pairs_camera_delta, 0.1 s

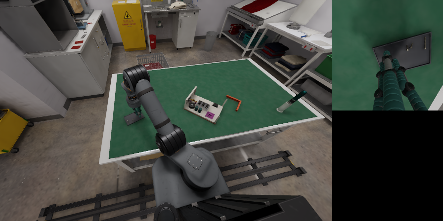R -220 30 898, 0 61 80, -51 68 -52, 18. Base. Camera 772, 0 -60 -80

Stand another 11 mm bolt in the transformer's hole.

position x=+3 y=+2 z=+3 grip=-4 | base forward=+0 left=+0 turn_left=+0.0
